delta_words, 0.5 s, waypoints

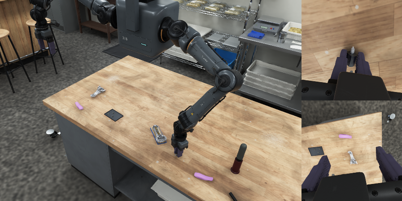R -604 616 1338, 0 100 0, -80 0 60, 94. L 178 1058 934, 0 100 0, -50 0 87, 21. Base. Camera 1077, 1 59 81, 100 -2 0

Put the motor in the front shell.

L up 11 tipaway 0 close 5 B500500500
